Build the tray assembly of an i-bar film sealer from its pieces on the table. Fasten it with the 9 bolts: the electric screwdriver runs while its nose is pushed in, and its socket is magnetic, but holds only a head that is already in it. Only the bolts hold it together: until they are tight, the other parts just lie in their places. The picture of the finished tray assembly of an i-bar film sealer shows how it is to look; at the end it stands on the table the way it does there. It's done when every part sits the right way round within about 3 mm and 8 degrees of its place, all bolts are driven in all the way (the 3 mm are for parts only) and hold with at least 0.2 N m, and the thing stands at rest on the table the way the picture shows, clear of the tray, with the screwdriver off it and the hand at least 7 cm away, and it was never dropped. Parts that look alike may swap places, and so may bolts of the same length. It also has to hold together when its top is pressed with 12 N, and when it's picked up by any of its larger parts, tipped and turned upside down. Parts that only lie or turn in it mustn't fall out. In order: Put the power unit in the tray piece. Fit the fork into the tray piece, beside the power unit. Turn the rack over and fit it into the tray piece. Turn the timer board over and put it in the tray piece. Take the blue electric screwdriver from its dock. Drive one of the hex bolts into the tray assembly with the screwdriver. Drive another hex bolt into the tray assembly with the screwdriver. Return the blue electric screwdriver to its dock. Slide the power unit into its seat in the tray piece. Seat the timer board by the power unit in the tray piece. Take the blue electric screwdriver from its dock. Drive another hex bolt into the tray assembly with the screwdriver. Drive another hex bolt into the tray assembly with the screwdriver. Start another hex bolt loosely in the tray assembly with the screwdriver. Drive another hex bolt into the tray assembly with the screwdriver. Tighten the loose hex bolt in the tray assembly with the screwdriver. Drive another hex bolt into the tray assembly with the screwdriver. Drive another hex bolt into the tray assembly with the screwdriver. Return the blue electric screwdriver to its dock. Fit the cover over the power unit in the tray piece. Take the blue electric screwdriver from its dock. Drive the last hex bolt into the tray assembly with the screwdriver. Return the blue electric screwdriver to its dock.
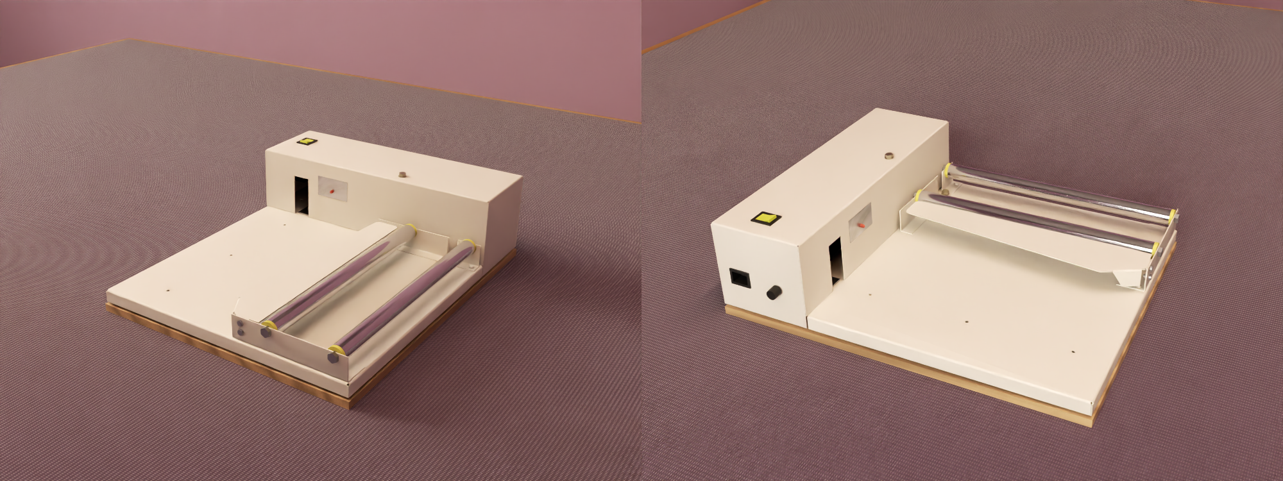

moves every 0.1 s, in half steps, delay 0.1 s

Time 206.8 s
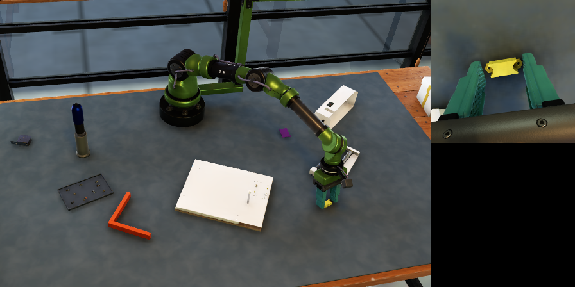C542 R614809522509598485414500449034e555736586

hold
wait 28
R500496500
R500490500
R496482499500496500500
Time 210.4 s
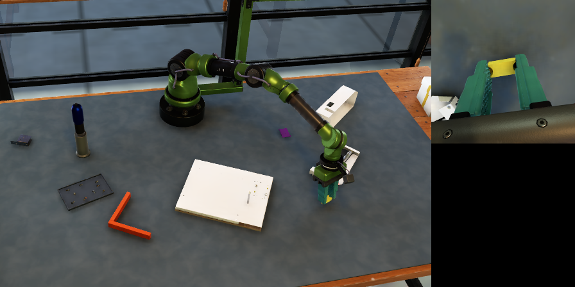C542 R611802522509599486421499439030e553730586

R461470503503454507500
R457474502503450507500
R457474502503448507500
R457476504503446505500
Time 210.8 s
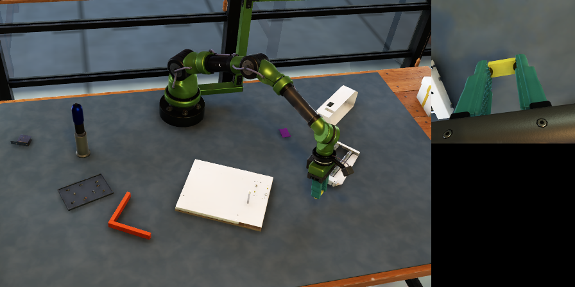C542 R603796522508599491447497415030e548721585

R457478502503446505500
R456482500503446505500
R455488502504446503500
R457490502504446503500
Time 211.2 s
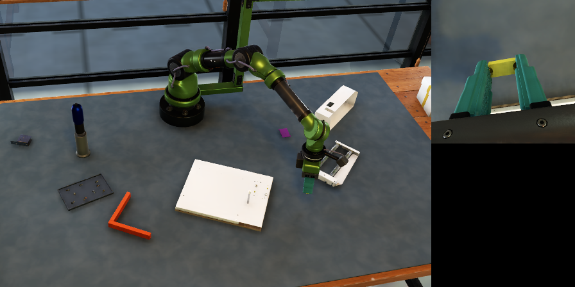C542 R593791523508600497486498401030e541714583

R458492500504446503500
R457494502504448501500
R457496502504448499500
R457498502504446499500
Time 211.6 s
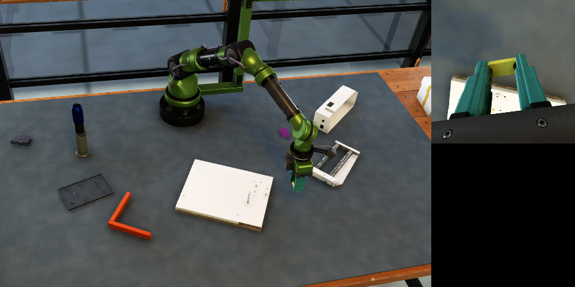C542 R584790523507600502526500404030e534710581

R455500502504446499500
R456502500504446499500
R456502500504446499500
R458504500505446497500
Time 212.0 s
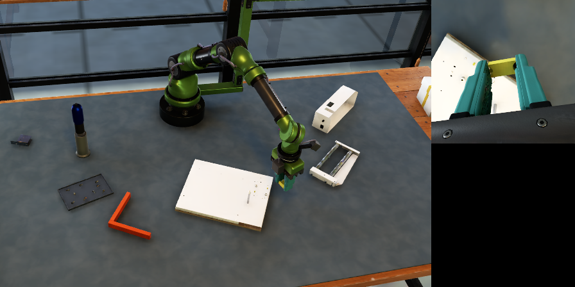C542 R574790523506600508563502422030e528707579

R460510500505448495500
R459516502505450495500
R460518500503452494500
R465522501503458496500
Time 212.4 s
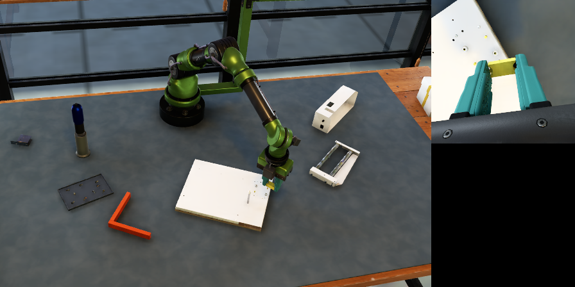C542 R564793523505599513588502453030e522707576

R474526500503468496500
R482528499503478496500
R490528501502488498500
R496524501
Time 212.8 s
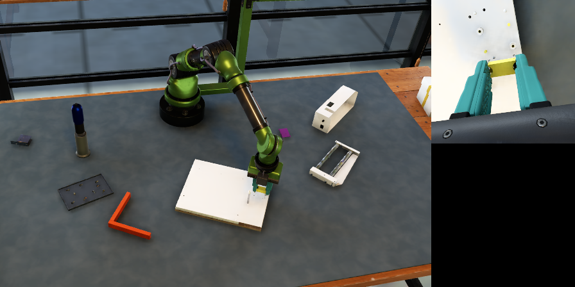C542 R559798523505599516596500473030e520709573

R500518500
R500512500
hold
hold
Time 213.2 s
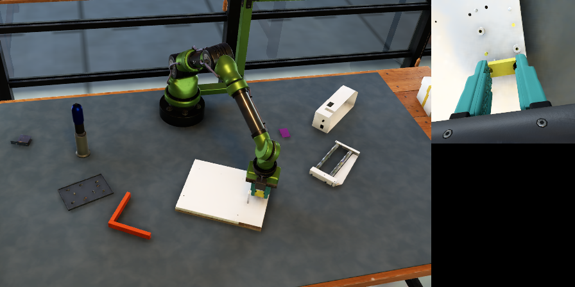C542 R559802523505599517597500474030e520710573

R500500500
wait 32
R500502500
R500504500
R500506500
R500506500498498500500
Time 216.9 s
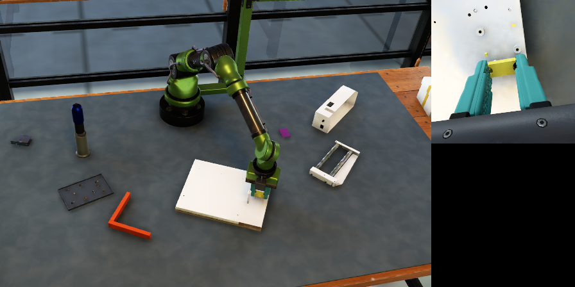C542 R559802523505599517597500474030e520710572

hold
R502502500
R500504500
R500504500
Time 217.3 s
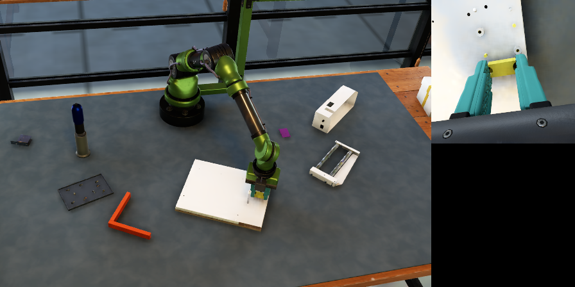C542 R559803523505599516597500475030e520710572

hold
R502502500
hold
hold
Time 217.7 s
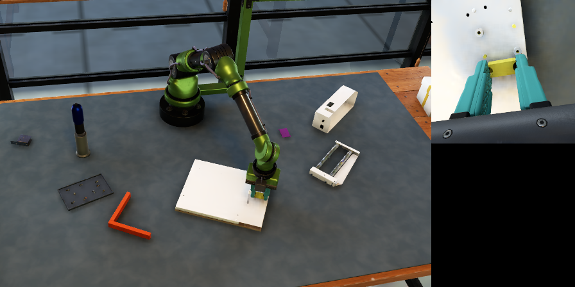C542 R559804524505599516597500475030e520710572

R498500502
R496502499
hold
R498502498
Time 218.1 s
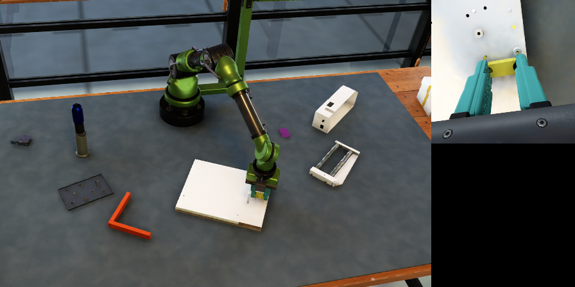C542 R559804524505599516597499475030e520710572

R500502498
hold
R500502500
hold
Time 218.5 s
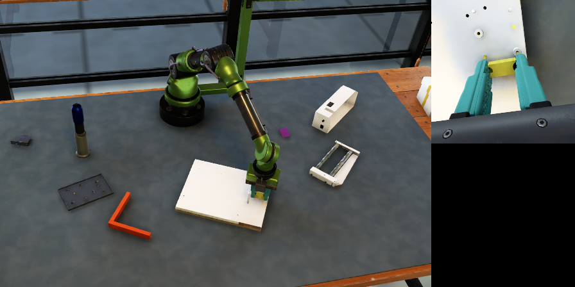C542 R559804524505599516597500475030e520710572

R498502500500500500500
R498504500
hold
hold
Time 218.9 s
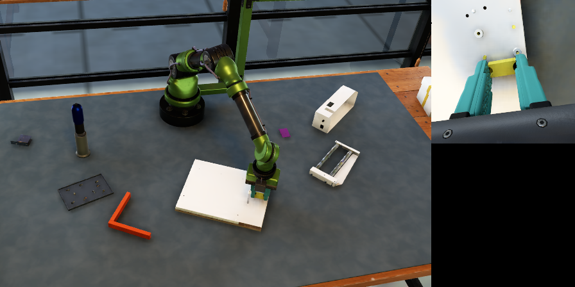C542 R559804524505599516597499475030e520710572

hold
R498502500
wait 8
R498500500
R500498500
hold
R498498502
R496500499
hold
R498502498
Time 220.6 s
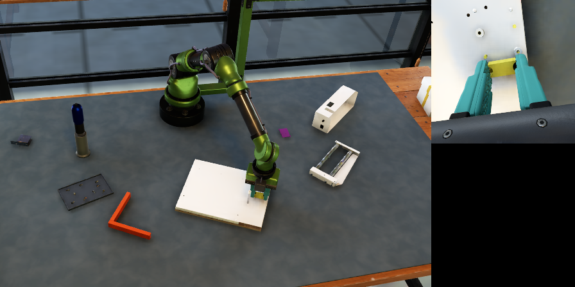C542 R559804524505599516597499475030e520710572

R499504496
R501504496
R502504498
R502504500e494500497
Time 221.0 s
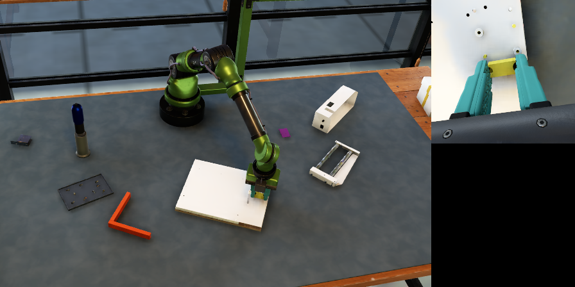C542 R559804524505598517597500474030e520711572

R502504502
R500502502
R498502502
hold
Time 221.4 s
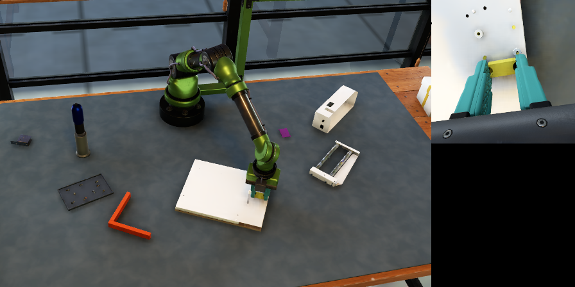C542 R559804524505599516597499475030e519710572

R496502499
R498502498
hold
R500504498
hold
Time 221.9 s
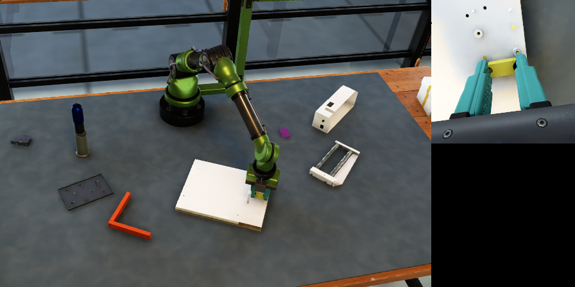C542 R559804524505599516597499475030e519711572

hold
R498506500
hold
hold
hold
R500504498
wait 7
R498504500
R498502500
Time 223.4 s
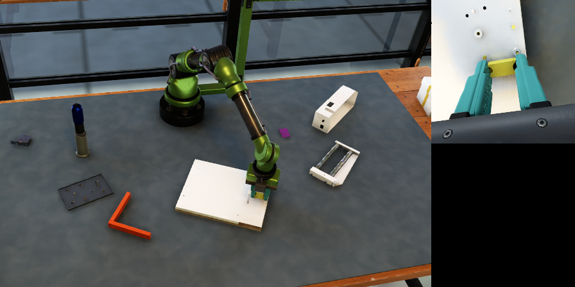C542 R559804524505599516597499475030e519711572

R498500500
R496500497
hold
R499500496
R501500496
R502500498
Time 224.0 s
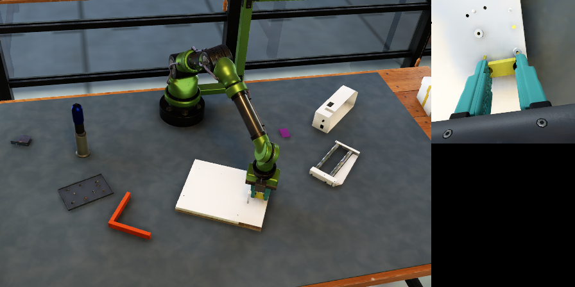C542 R559804524505598517597499475030e519711571

R502502500
R502502502
R499502504
R496502501
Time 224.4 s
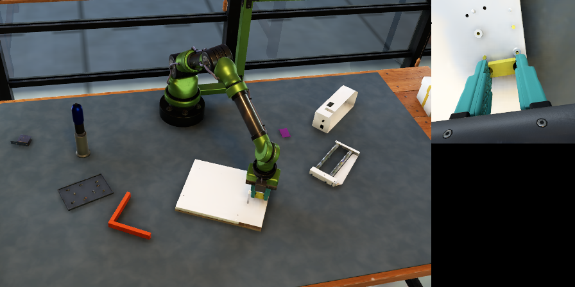C542 R559804524505599516597499475030e519710572

R494502499
R494502497
R497502495
R499502496
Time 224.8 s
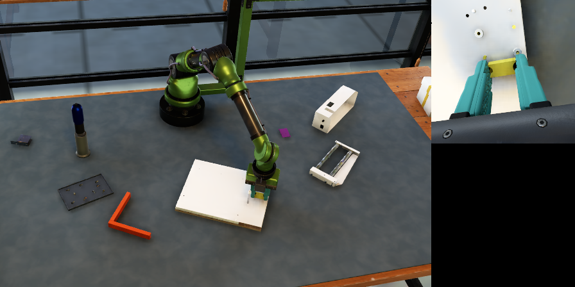C542 R559804524505599516597499475030e519711571

R501504496
R500504498
R500504500
hold
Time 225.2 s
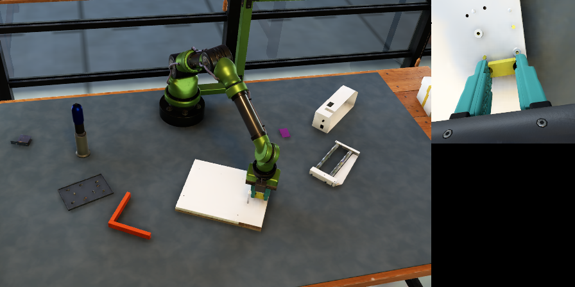C542 R559804524505599516597499475030e519711572

hold
hold
R498506498
hold
hold
hold
R498504498
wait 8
R498500498
hold
R501500496
R502500498
R502500502
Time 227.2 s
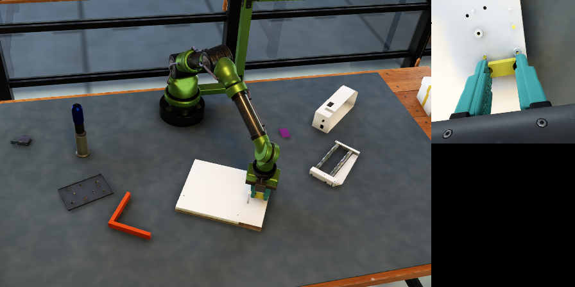C542 R559804524505598517597500475030e520711572

R501500504
R497500504
R495500503
R494500499
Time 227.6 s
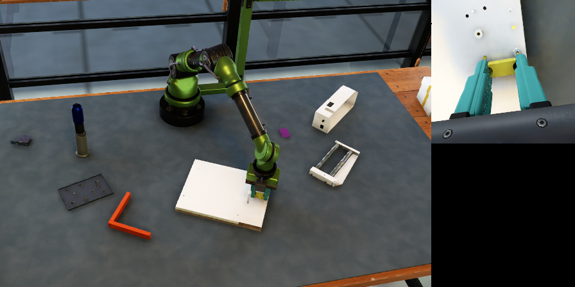C542 R559804524505599515597499475030e519710572

R494502497
R499502494
R501502494
R503502496
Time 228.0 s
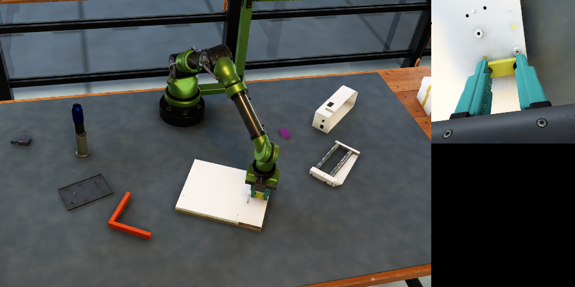C542 R559804524505598517597500474030e519711571

R502502498
R502502502
R500504502
R498504502
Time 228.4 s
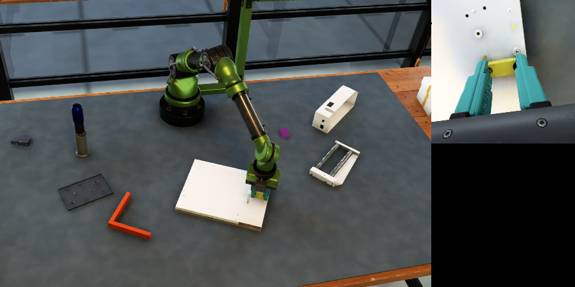C542 R559804524505599516597499474030e519710572

hold
R498504500
R498504498
hold
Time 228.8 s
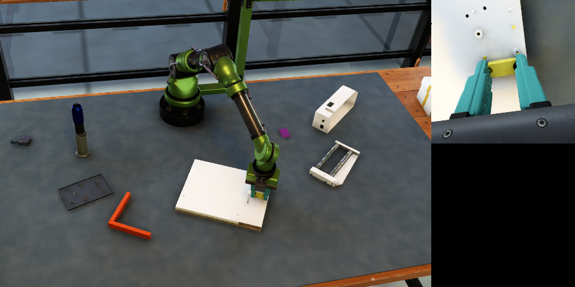C542 R559804524505599516597499475030e519710572

R500506498
hold
hold
hold
R500504498
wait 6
R500504498498500500515
R500504498500500500506
hold
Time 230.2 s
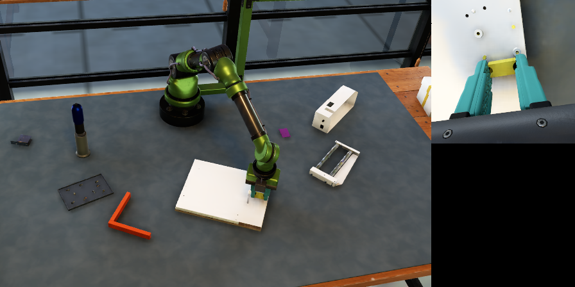C542 R559804524505599516597499475031e519711571

hold
hold
hold
hold
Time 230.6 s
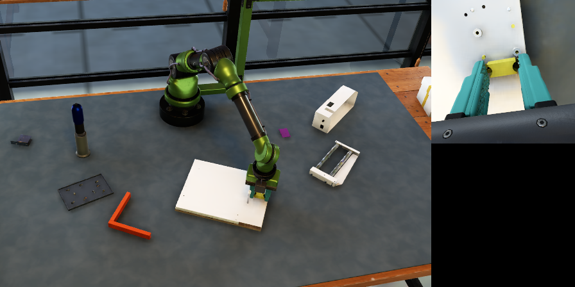C542 R559805523505599516597499475036e520711571

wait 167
R498498500
R498490498
R499480496
R499468496
R495458495500500500530
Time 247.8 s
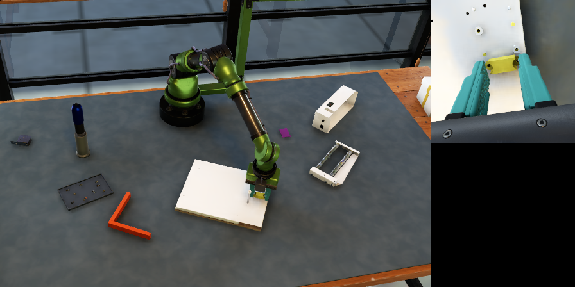C542 R559801523505599516597499475036e519709572

R484448500
R473442504498498500500
R460440510
R449438517498498502500
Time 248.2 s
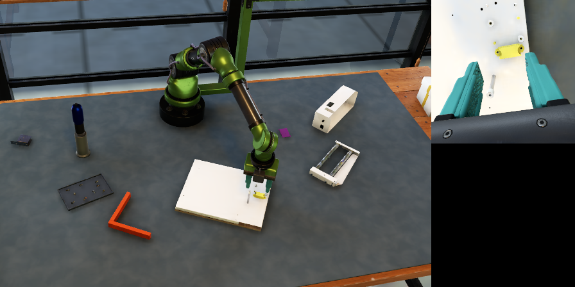C542 R554790523505599515597499475065e515702577

R442434522498498502500
R440432524498498500500
R436434521496498499500
R434436521496498501500
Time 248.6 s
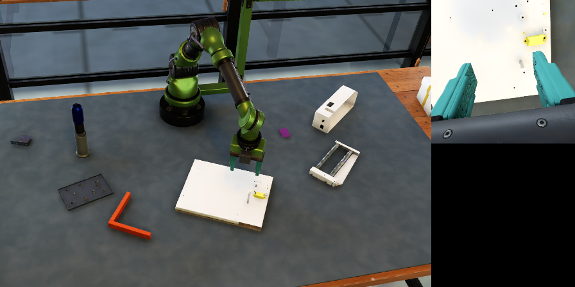C542 R541775528505599513597498477066e507691588

R436436521
R436436521498498502500
R436438521
R436442523498498502500
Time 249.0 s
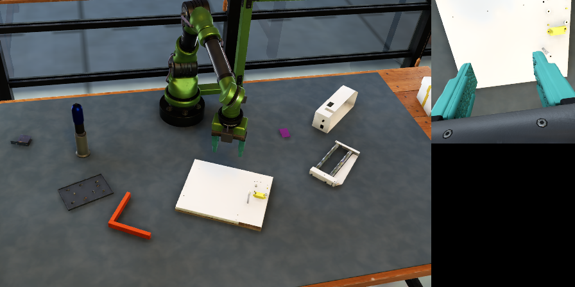C542 R527761533504599510598498478066e501685599

R432448527498498502500
R425452528496498501500
R423456527496498501500
R422458525496498501500
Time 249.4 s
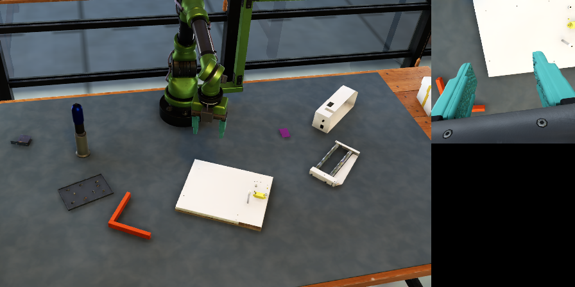C542 R511749538503600507598498480066e496680611

R419462527
R417464527498498502500
R417466529496496501500
R415470530496496501500
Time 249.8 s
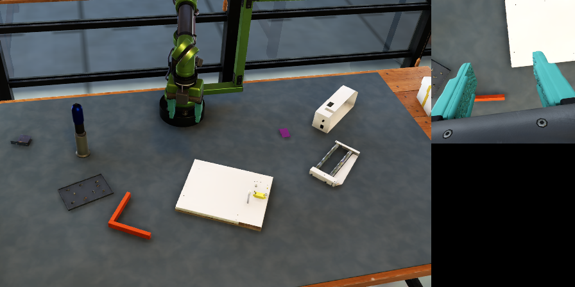C542 R493741544503600504598498481066e494679620

R415476530496498501500
R417480529496498501500
R415486528496498501500
R413492530496498501500
